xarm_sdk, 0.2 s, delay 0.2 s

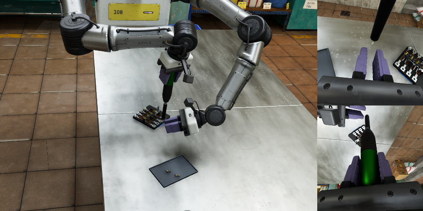R 473 65 305, -24 -12 -96, 35 -94 3, 31. L 482 84 100, -13 -93 -33, -99 14 0, 15. Base. Camera 1389 -206 867, -79 21 -58, 20 98 9
right.set_servo_cartesian([472.5, 64.7, 304.8, 178.0, 15.8, 19.9])
right.set_gripper_position(280)
left.set_servo_cartesian([481.9, 84.5, 99.9, 179.8, -70.4, -97.9])
left.set_gripper_position(136)
base.move(0.0, 0.0, 0.0)

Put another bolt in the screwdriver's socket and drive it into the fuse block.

right.set_servo_cartesian([471.0, 63.0, 313.8, 178.0, 15.7, 19.9])
right.set_gripper_position(0)
left.set_servo_cartesian([482.3, 84.5, 100.2, 179.8, -70.4, -98.0])
base.move(0.1, 0.0, 0.0)
